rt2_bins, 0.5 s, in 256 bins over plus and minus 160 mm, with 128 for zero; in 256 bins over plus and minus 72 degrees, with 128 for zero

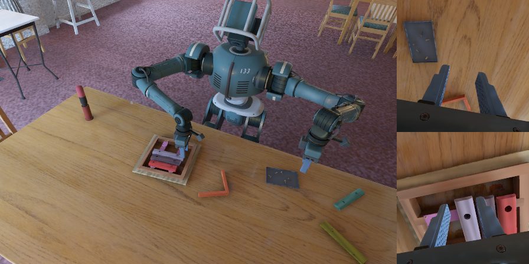R 436 -86 839, 0 1 -100, 98 18 0, 39. L 451 410 1027, 0 0 -100, 100 0 0, 39. Base. Camera 1164 308 1718, -67 -30 -67, -43 90 3

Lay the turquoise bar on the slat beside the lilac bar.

0 128 128 169 128 128 128 165 128 128 128 128 128 128 164 128 128 128
